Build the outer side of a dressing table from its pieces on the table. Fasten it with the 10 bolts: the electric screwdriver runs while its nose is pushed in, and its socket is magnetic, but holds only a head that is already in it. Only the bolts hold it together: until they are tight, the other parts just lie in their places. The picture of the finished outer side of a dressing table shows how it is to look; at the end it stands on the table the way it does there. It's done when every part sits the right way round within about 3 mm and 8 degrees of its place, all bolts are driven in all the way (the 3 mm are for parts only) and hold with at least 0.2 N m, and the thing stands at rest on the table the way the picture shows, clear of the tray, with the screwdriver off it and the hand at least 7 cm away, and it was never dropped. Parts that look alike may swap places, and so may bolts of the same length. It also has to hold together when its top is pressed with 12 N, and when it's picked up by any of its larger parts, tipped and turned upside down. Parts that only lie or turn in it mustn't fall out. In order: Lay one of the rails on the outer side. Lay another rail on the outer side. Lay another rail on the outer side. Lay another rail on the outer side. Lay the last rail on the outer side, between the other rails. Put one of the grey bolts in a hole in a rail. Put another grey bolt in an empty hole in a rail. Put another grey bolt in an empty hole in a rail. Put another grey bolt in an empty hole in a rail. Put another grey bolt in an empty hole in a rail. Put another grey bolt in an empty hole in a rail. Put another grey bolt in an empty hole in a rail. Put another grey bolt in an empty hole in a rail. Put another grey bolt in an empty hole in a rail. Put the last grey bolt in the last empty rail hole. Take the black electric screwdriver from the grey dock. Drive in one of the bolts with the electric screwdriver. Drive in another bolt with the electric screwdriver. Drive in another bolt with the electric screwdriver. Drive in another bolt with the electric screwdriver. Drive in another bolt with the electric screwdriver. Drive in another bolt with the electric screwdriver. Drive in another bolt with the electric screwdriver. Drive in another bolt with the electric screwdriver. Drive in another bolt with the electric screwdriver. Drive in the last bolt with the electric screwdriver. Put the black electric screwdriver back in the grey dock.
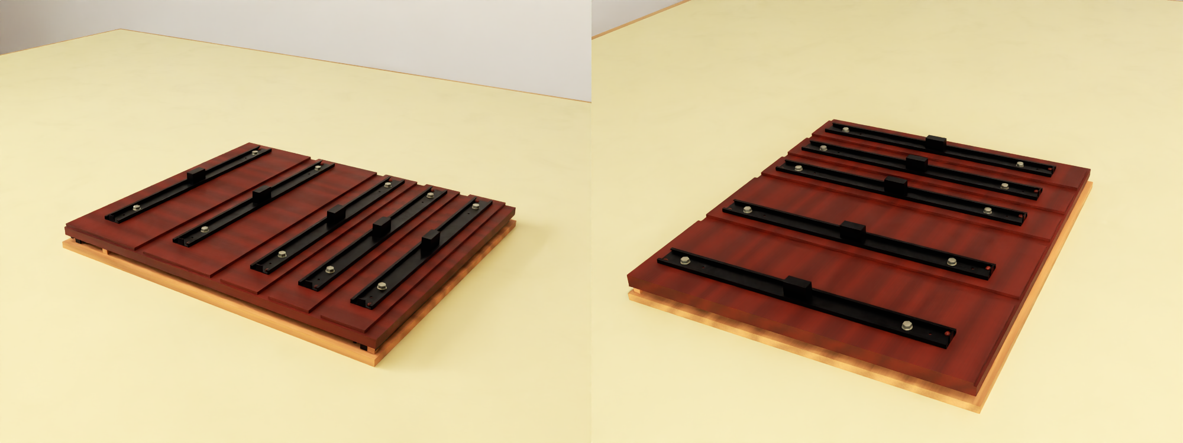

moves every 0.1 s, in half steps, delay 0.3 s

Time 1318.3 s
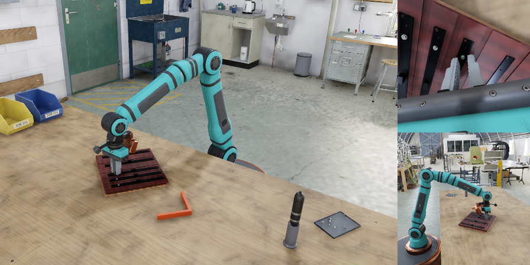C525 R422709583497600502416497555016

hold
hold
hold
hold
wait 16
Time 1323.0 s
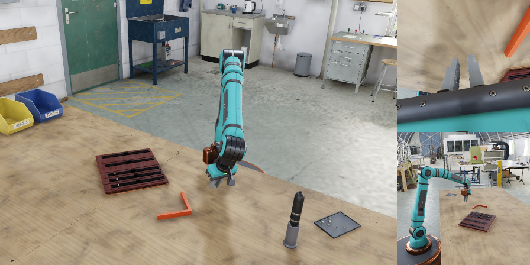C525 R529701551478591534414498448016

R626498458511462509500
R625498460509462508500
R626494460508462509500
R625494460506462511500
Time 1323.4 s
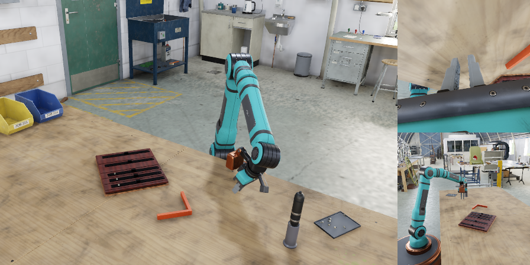C525 R551700544465587534428499430016

R624496459507462512500
R622496460506462513500
R622496461507462512500
R624496463506462513500
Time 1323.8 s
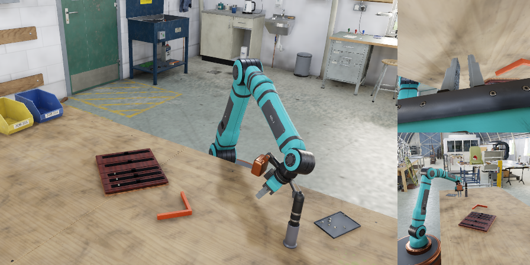C525 R572700536453583530446499416016

R626498464505462513500
R627502463503462514500
R627506458502462514500
R623510454501464514500
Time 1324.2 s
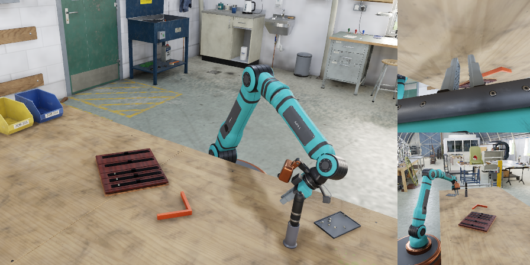C525 R593699529441578521466500406016

R612516457501466514500
R591520466499472510500
R559526481
R528528493500492502500
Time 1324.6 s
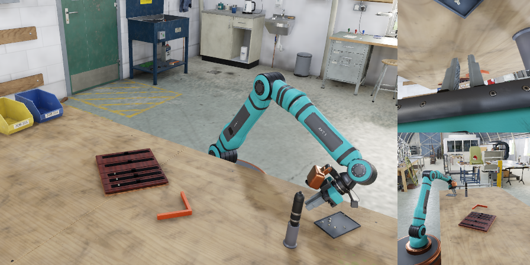C525 R615701522432572509488500401016

R508524500
R502518502
R502510502
R500506502
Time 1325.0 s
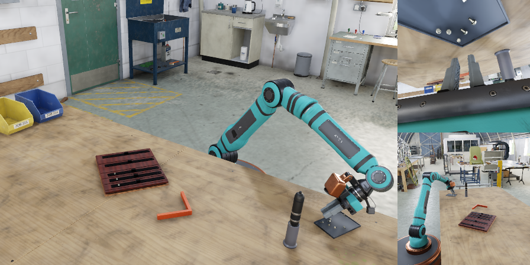C525 R627705517428569500500500400016

R500502502
hold
hold
hold
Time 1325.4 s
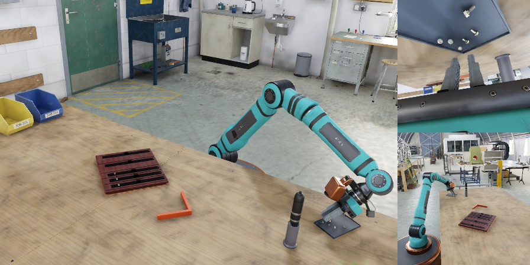C525 R627708517428569500500500400016

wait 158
R498502504498500500497
R496514506
R496522506498500498497
R498524504
R500516502
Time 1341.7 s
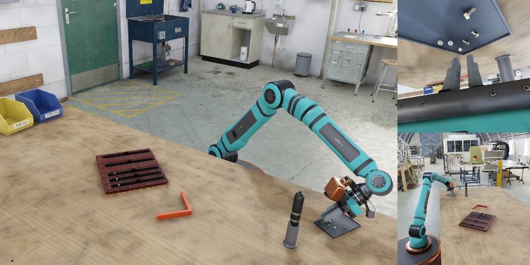C525 R627709517428569500500500400014

hold
R500500502
hold
R498498502500500500497
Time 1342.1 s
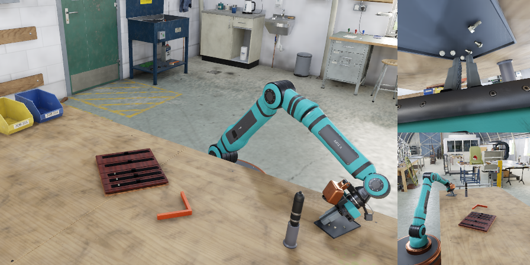C525 R627713517428570500500499400010

hold
hold
hold
hold
hold
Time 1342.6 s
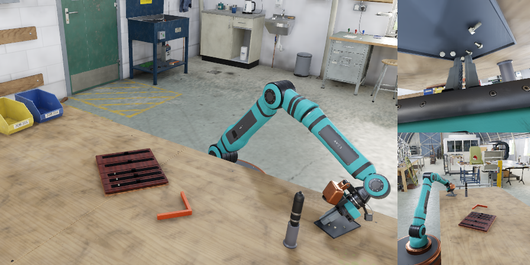C525 R627713517428569500500500400007

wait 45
R502496502
R508488504500496496500
R518478504500492492500
R532474506500484484500
R548478509500476478500
R558488510501470472500
R563492513503468468500
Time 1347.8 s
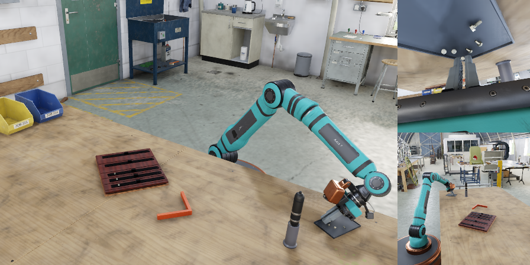C525 R629711517430571498503500400007

R563494512504468468500
R565494511507466469500
R565492512509466469500
R565494514508468469500
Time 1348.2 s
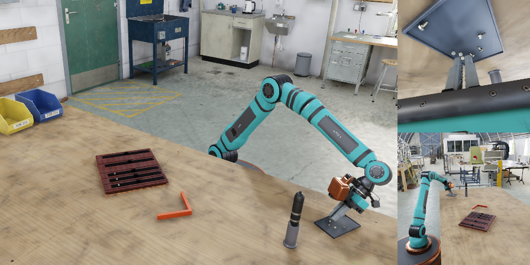C525 R638710519443582488519500402007

R559496513509470472500
R553498514509474476500
R541498511508480482500
R529498509507486486500
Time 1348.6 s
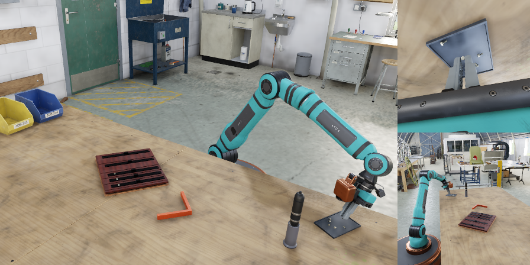C525 R649709520461591484538500407007

R518498505503490490500
R512498504501494494500
R507500504
R504500505501500498500
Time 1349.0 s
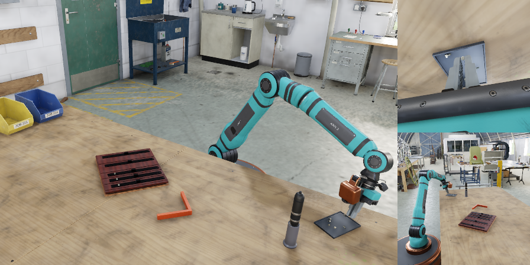C525 R656710522473595485548500412007

R501500503
hold
hold
hold
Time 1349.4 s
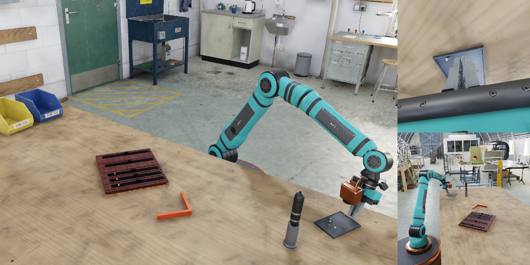C525 R657710522475596485550499413007

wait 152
R501498503502500497500
R502502501507500488500
R503504499514500480500
R501508498513500482500
R500508500
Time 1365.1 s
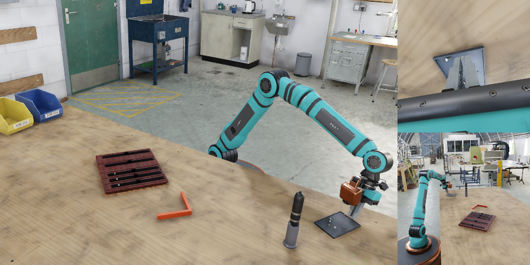C525 R657710522476596486550499413007

R497508501
R497504501
hold
R499498502
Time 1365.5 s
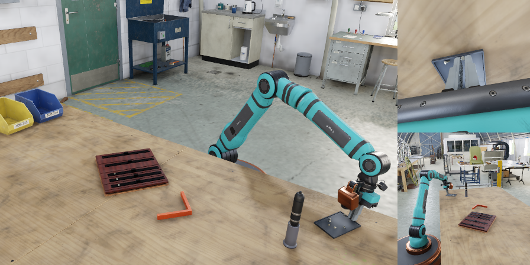C525 R658712522485599492550500413007

hold
R499498502500500500504
hold
hold
hold
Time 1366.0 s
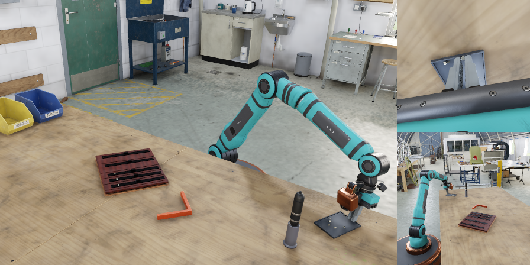C525 R657713522485599492550500413007

R500496504497500501500
R501496503496500507500
R501496503491500516500
R502496501486502524500
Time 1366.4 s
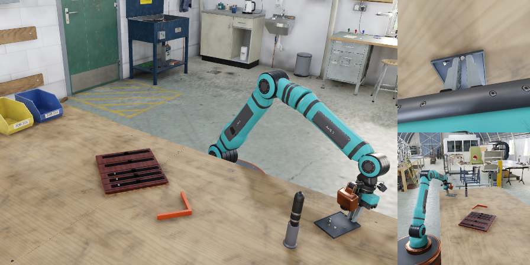C525 R657713521485599492550501413011

R501496503482502531505
R502494504477502536500
R502494505478500538497
R502494505478500540500
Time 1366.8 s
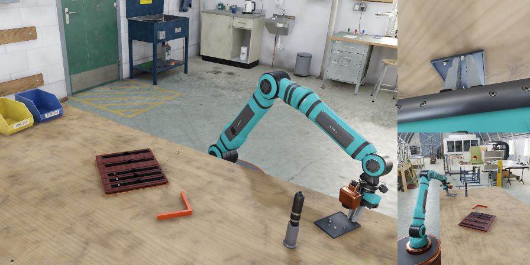C525 R657713521476596487549500413011

R501492503479500538500
R503492502478500536500
R502490501481500530500
R503490504487500523500
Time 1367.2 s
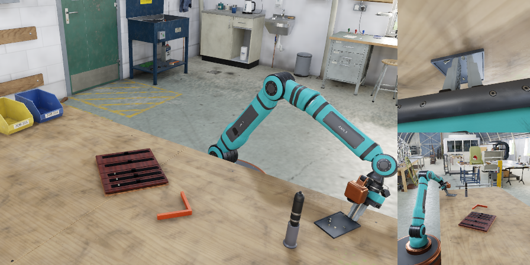C525 R658712522458588477549500413013

R501492503491500516500
R501494503494500510500
R500496504496500507500
hold
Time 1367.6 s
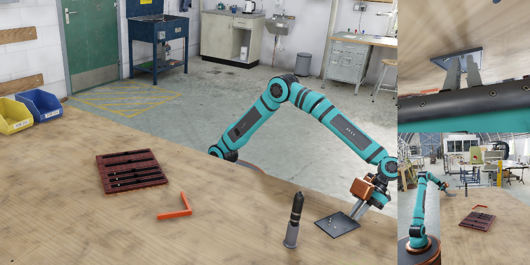C525 R658711522442574467549500413013

R498496503498500503500
hold
hold
hold
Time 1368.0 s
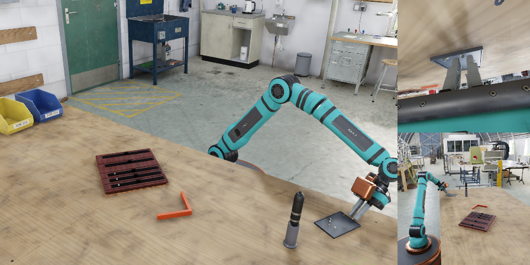C525 R658711522439571466549500413013

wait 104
R499500502
R499502502500500500503
R499504502
R497502501
R497500501498500499497
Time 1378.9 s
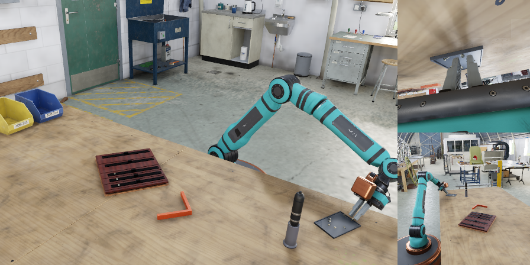C525 R658711522438571465549500413013

hold
hold
R500496504
hold
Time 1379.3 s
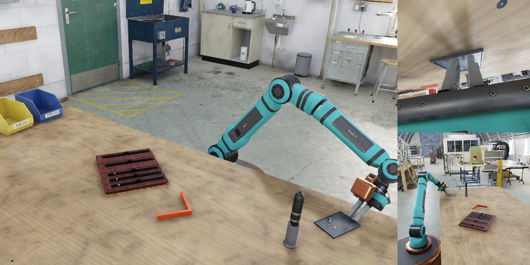C525 R658712522438571465549500413012

hold
R499496502500500500497
hold
R499498502500500500497
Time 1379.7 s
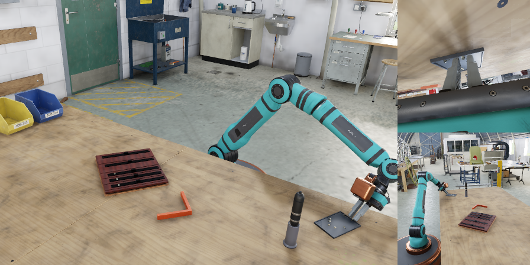C525 R658712522439571465549499413013

hold
hold
hold
R499498502500500500497
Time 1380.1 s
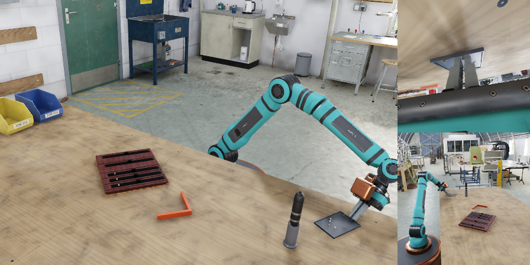C525 R658712522438571465549499413006

hold
hold
R499498502500500500507
hold
hold
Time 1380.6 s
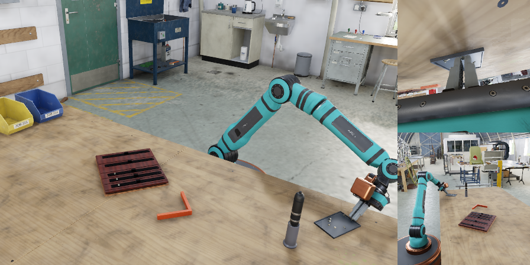C525 R658712522438570465549499413005

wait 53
R499492502
R500474500
R496452500501498498500
R471430507502496497500
R440426517503492495500
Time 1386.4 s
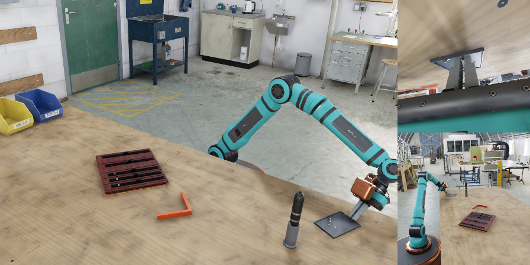C525 R658712522438570465549500413006

R408440528504488493500
R389460534505484491500
R380478539505482491500
R376486541505480492500
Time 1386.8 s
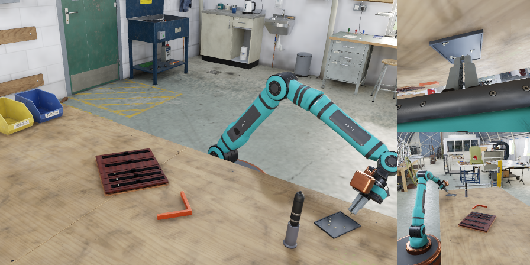C525 R654703522440572465551500414006

R371490542508480491500
R371496544509480492500
R370500543509482492500
R372502541506482492500
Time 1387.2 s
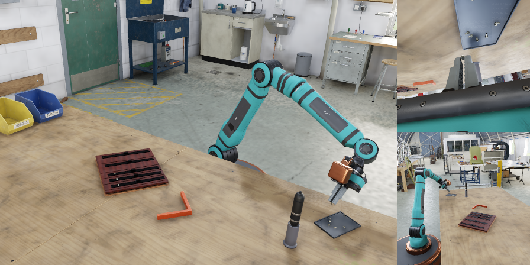C525 R635698528448576461559500419006

R372500539507482493500
R373498540507482493500
R374494542510482493500
R375494543510482493500
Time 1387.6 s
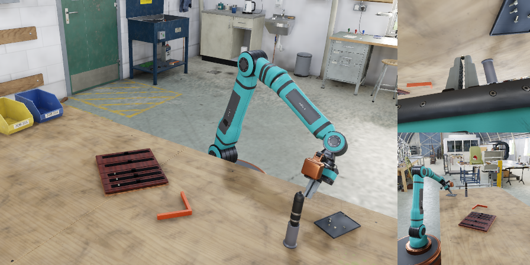C525 R613698535456580460568501427006

R376492542510480493500
R376494540508480493500
R376496541508482494500
R376500541508482494500
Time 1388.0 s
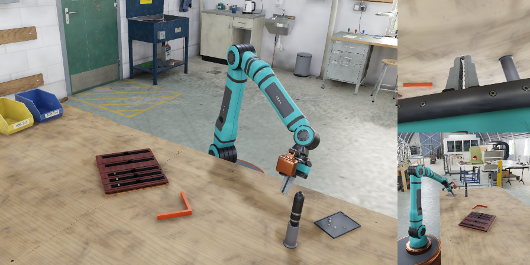C525 R594698541464584460575501434006

R374504541509482496500
R373504540511482495500
R372502541511482495500
R370500543510482497500
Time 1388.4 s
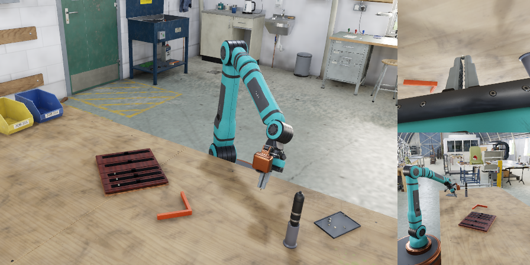C525 R570698548473588461583501444006

R369500544510480497500
R369500543510482497500
R371498540512482497500
R374496541512482497500
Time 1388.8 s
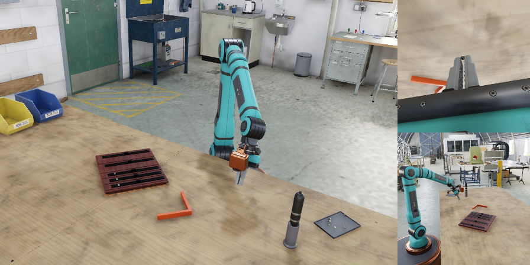C525 R549700555481592465589501454006

R372494542512480497500
R371494543510480498500
R365498545511482500500
R366500546513482500500
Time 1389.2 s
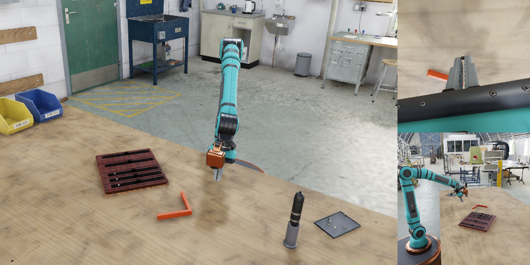C525 R527700562488594469593500464006

R366502546513482501500
R367502544512482499500
R372502543512482499500
R374502543512482500500
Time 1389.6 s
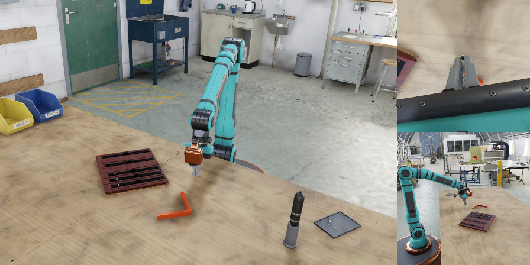C525 R505700569493596474597500475006

R375498543512480502500
R375496546512480502500
R374496542514480502500
R373496540514482501500
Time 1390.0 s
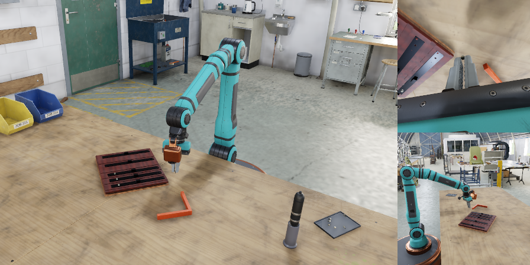C525 R484700576498598479599499486006

R370496538514482501500
R369496539514482502500
R368498539512480502500
R369502540512480502500
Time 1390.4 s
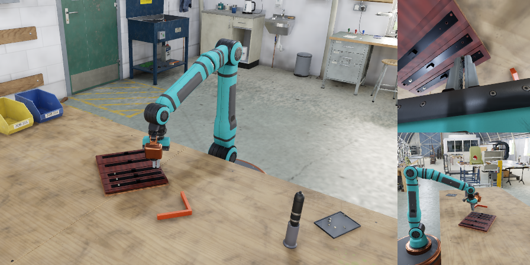C525 R463700583500599486600500498006

R369502540514480503500
R374502539514482505500
R383504538514484504500
R396508533510486503500
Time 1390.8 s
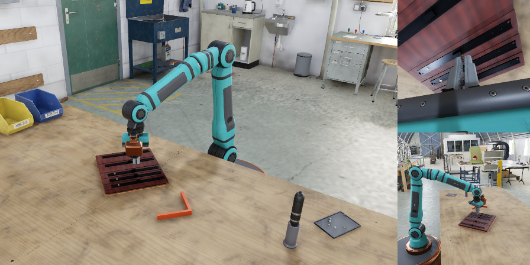C525 R440700590502600492600499509006

R425516523508490503500
R455524512
R481522504
R494518501
